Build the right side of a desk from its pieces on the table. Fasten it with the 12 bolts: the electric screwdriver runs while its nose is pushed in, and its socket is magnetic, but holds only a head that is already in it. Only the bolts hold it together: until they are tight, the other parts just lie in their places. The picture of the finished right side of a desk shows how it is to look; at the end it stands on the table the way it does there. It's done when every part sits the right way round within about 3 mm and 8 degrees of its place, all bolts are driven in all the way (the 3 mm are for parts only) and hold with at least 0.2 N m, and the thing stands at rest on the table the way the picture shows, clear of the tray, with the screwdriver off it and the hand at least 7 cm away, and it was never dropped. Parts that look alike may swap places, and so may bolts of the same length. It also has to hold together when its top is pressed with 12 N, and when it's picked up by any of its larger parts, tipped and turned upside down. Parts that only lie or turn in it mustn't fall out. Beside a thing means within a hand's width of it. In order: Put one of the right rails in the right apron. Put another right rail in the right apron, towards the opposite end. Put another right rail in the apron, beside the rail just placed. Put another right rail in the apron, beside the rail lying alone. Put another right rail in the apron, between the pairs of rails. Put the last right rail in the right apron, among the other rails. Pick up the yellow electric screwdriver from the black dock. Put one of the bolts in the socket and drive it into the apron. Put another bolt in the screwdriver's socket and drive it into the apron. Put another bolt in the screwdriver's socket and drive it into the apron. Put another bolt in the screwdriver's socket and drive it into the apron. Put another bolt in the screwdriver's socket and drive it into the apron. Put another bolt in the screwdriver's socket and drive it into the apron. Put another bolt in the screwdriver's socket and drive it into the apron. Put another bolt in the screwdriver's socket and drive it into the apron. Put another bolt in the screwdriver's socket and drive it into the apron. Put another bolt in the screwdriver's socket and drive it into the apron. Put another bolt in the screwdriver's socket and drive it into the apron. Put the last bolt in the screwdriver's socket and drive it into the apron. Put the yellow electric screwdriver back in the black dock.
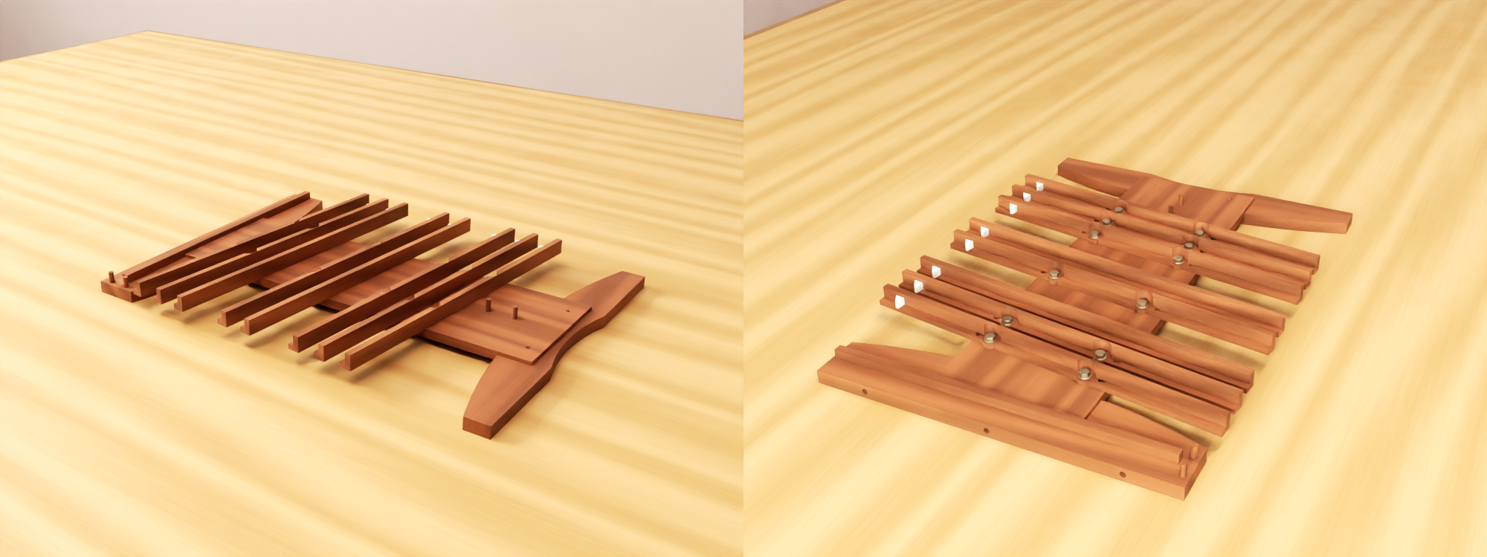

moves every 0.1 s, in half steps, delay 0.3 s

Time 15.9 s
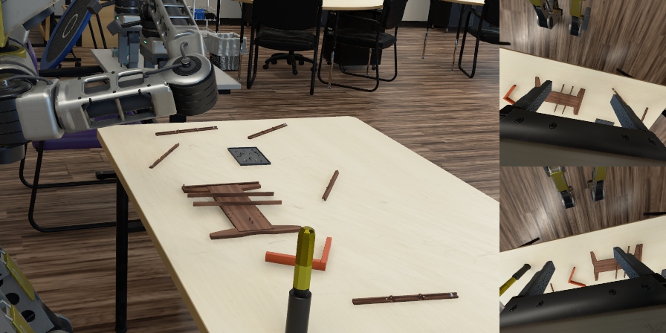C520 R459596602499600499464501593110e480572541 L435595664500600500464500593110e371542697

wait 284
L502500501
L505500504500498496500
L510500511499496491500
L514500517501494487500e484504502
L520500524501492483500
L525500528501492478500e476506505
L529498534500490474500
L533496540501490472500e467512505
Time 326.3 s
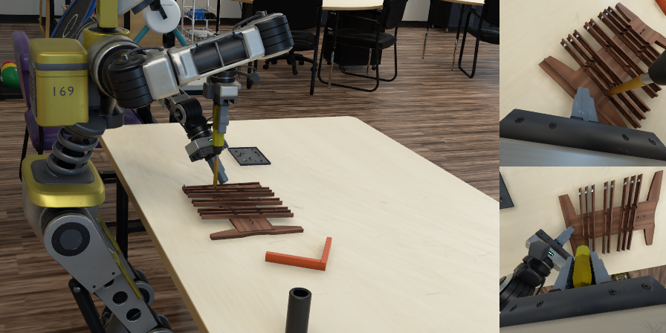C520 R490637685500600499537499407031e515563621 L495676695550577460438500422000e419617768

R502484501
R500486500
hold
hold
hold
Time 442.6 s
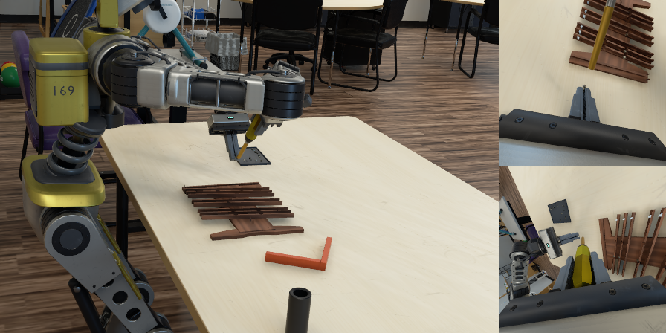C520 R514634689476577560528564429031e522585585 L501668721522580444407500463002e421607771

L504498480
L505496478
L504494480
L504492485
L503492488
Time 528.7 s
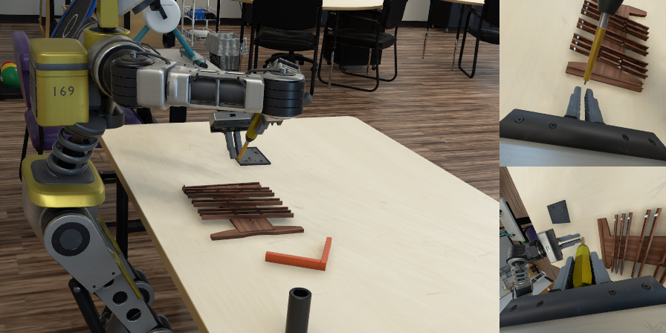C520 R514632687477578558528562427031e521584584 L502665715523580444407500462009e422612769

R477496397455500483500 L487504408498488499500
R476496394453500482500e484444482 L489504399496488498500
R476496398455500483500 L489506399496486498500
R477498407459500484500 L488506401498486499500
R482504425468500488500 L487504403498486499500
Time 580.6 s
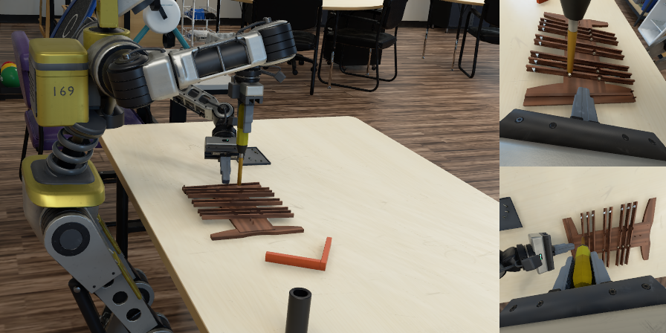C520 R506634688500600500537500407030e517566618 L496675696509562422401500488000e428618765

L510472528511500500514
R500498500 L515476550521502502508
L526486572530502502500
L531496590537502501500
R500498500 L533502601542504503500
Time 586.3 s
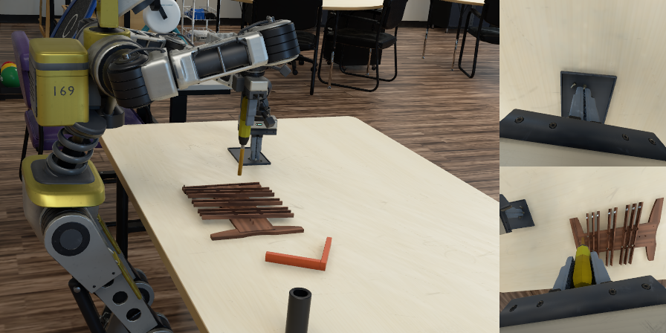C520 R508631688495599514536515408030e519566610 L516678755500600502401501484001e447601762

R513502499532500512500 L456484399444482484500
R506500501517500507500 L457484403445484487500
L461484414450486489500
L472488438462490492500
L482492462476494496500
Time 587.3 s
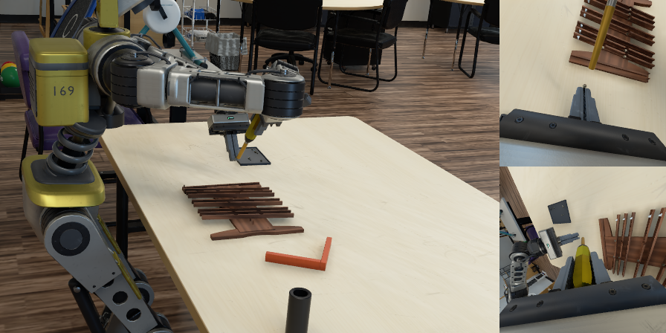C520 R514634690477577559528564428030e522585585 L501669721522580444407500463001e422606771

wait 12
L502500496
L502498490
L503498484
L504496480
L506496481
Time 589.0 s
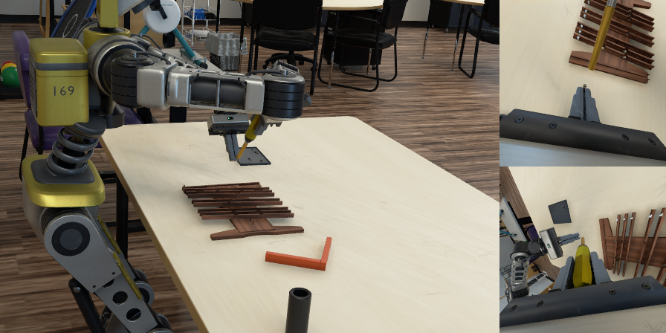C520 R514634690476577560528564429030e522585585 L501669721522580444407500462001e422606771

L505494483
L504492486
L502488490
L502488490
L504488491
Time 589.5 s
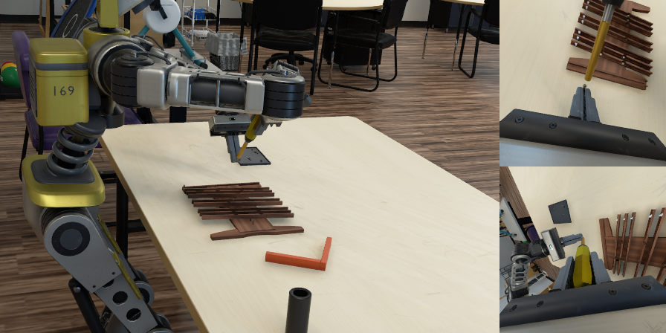C520 R514634690476577560528564429030e522585585 L502668716522580444407500462001e424606771

L504486491
L505484489
L505486489
L505488489
hold
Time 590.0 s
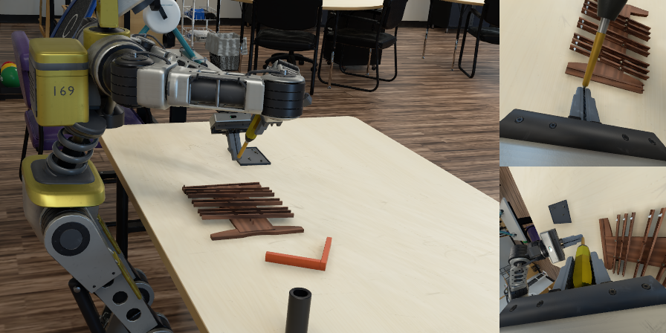C520 R514633689476577560528564429030e521585585 L503665714522580445407499462001e425605771

hold
L502494496
L501496498
L501498498
L501498498
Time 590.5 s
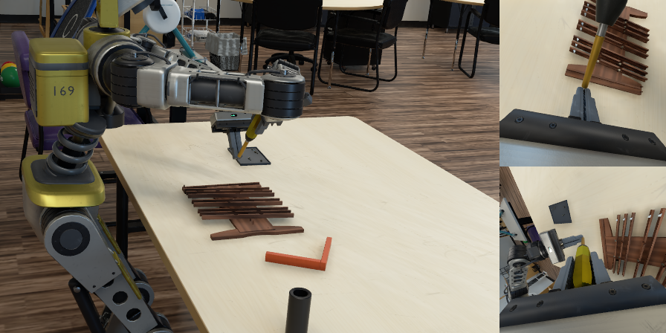C520 R514633689477577560528564429030e521585585 L503664713522581445407499462001e426605771

hold
L502494494
L503492493
L504490491
L503490493
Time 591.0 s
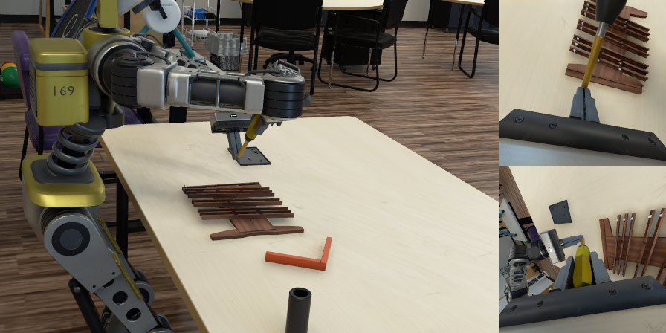C520 R514633689477576560527565429030e521585585 L503665714522580445407500462001e425605771

hold
L502494494
L502496496
L500500500e499496502
L499502502
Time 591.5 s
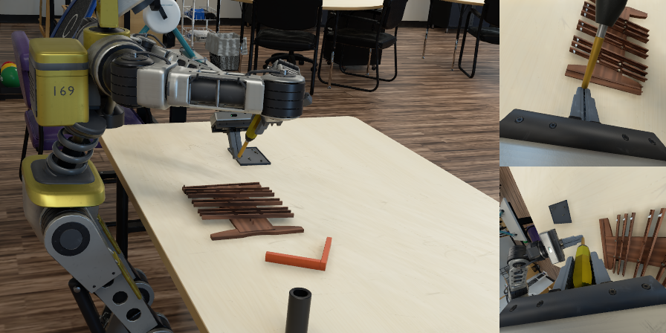C520 R514633689477577560528564429030e521585585 L503664713522581445407499462001e426605771

L499502502
hold
L500500500
hold
hold
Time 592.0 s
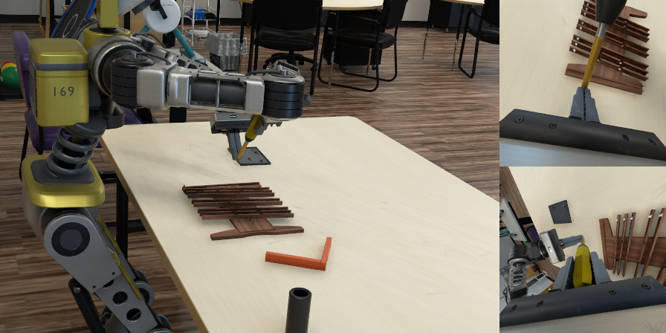C520 R514634690477577560528564429030e522585585 L503665714522580444407500462001e426605771

hold
hold
hold
hold
hold
hold
hold
hold
hold
hold
hold
hold
hold
L499500502
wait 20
L497500501
hold
hold
R501498498498500499500
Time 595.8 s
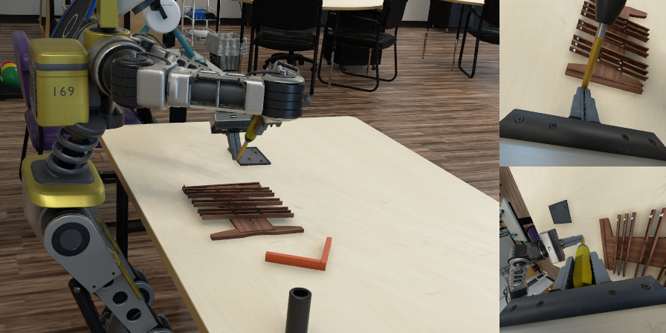C520 R514634690477576560528565429030e522586585 L503665714522580444407500462001e425605771

hold
hold
hold
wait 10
L499502502
L498506506
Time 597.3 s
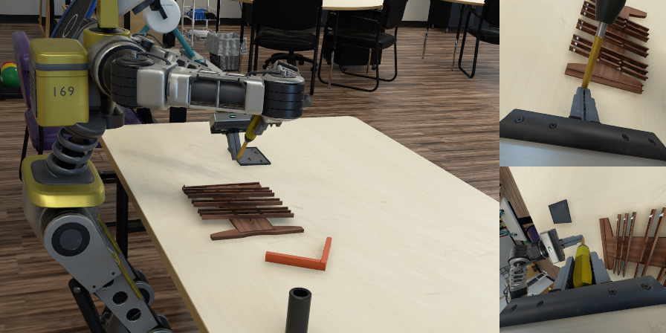C520 R514634690476576560528565429030e522586585 L503665714522580444407500462001e425605771

L496512514
L493514521
L492510525
L493508525
L496504520
L496502514
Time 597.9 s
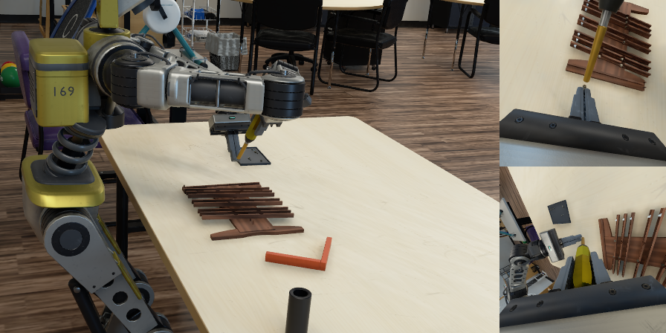C520 R514634689477577559528564428030e522585585 L502667716522580444407500462001e424605771

hold
hold
hold
hold
hold
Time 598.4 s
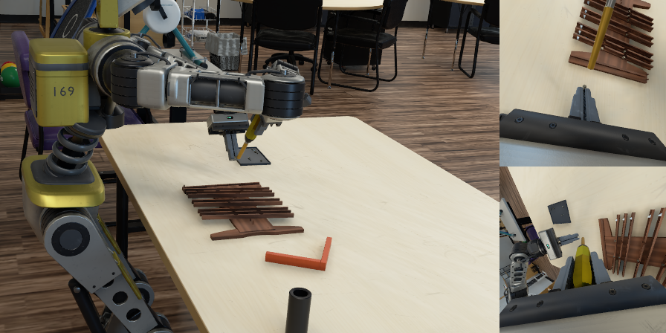C520 R514634689477577559528564428030e522585585 L501668721522580444407500462001e422605772

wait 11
R500498500502500501500 L501500498504500502500
L500500496509500504500
L500498489517502507500
L502496486522502509500
L505494483527500509500
L505492483528498510500
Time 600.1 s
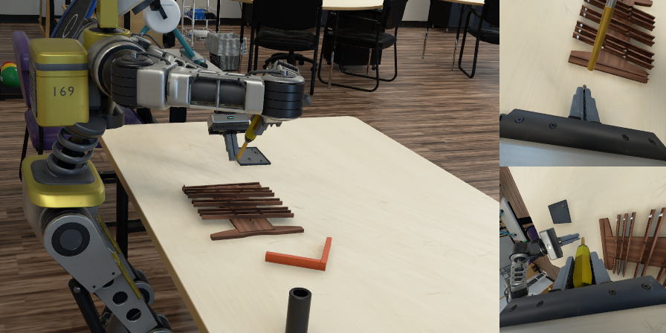C520 R514634690476577560528564429030e522586585 L501668721521582447407500463001e423605771

L504492485520500509500
L505492489513500506500
L503494493
L502494496
hold
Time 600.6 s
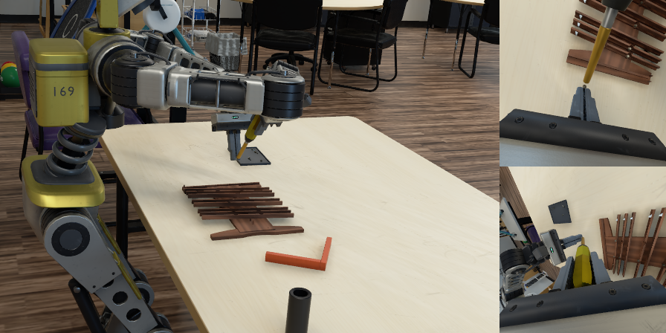C520 R514634689476577560528564429030e522586585 L502667716514593466407500463001e432602769

hold
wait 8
L499500497
L500498496
L502496494
L503494493
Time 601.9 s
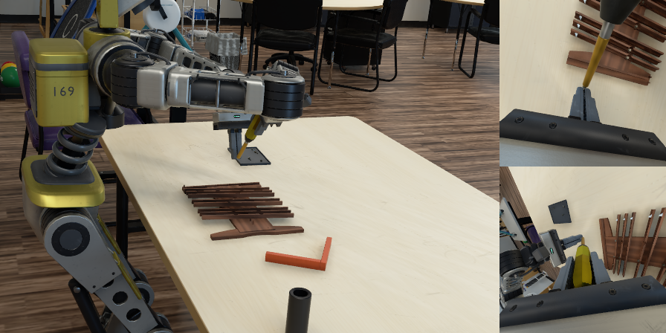C520 R514634690476577560528564429030e522586585 L502666715513594468407500463001e434601769

L501492492
L502488490
L505486489
L505486489
L505488489
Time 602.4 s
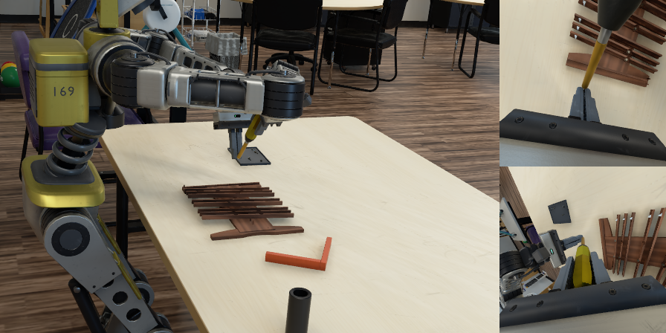C520 R514633689476577560528564428030e522585585 L502665714512594468407500462001e435601769

hold
L503492493
L502494494
L502498496
L501500498
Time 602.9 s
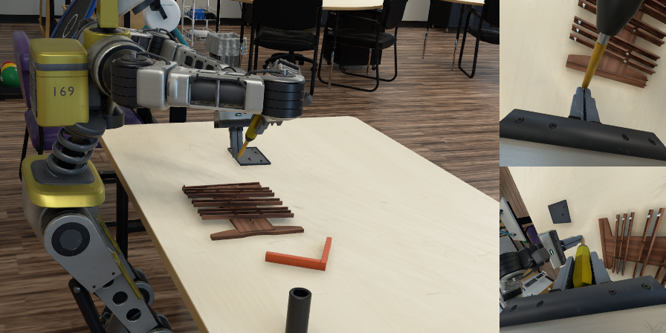C520 R514633689476577559528564428030e521585585 L503664713512594469407499462001e436600768

L501498498
L501498498
hold
hold
hold
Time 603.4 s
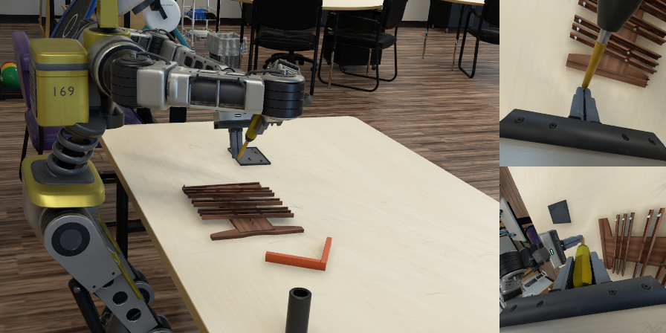C520 R514633689476577559528564428030e521585585 L503665714512594469407500462001e435601768

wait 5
L502496496
hold
hold
R497502503
hold
hold
hold
hold
L501498498
L500500500
L498504504496500498500
L496508509494500498500
L495512517487500494500
L493512521478500491500
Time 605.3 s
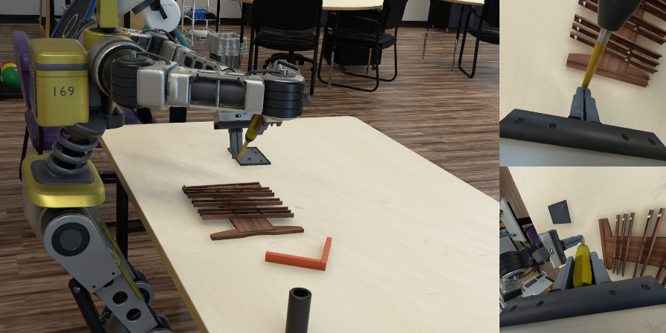C520 R514633689477577560528564428030e521585585 L503665714512594468407500463001e435601768

L493510521472500490500
L496510520470500489500
L497506516476500490500
L498504510486500492500
L498500504
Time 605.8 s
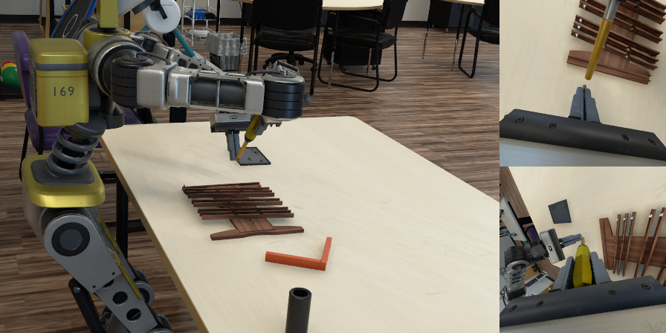C520 R514634690476577560528564429030e522586585 L501668718518587454407499463001e427604771

L499500502498500499500
hold
hold
hold
hold
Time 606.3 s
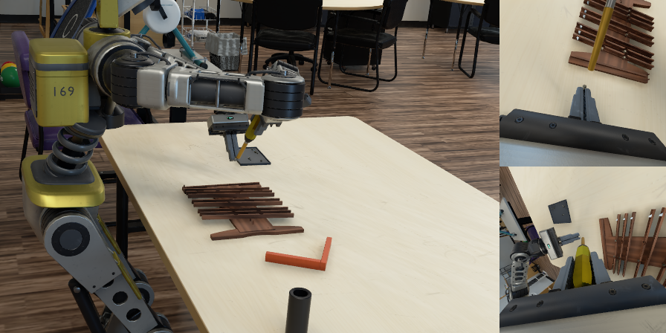C520 R514634689476577560528564429030e522586585 L501668721523580444407500463001e422606771

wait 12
L502500496e504492500
L501500492
L504498485
L505496478
L506492476
L504492480
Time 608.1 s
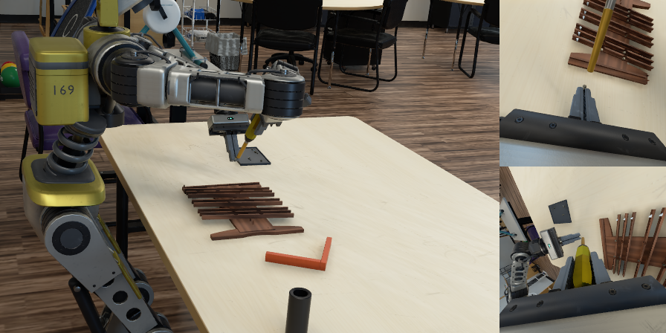C520 R514634690476577560528564429030e522585585 L501669720522580444407500463001e422605771

L503492488
L502492494
L501496498
hold
hold
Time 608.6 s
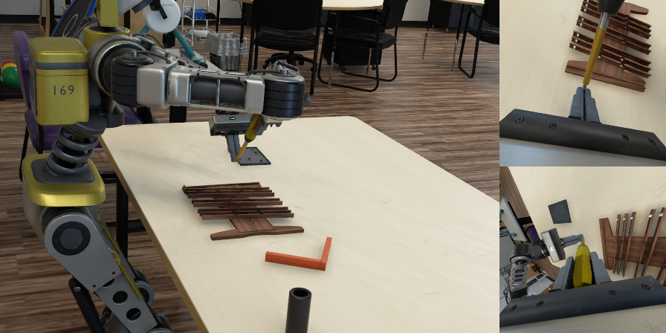C520 R514634690476577560528564429030e522585585 L502667715522580444407500463001e425605771

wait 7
L500498500
L501498498
L502494496
L502492494
L503488493
L505486489
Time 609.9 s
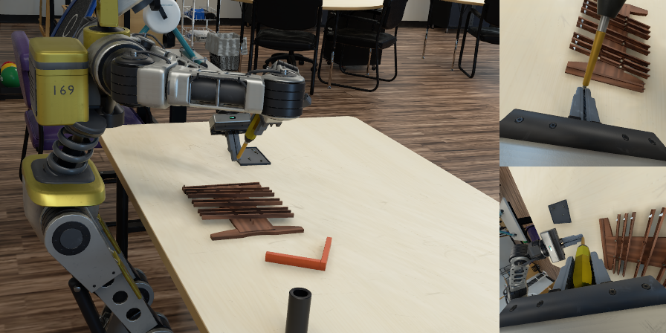C520 R514634690476577560528564429030e522585585 L502666715522580444407500463001e425605771

L506486487
L505486489
L504486491
L504488491496500498500
L504494495
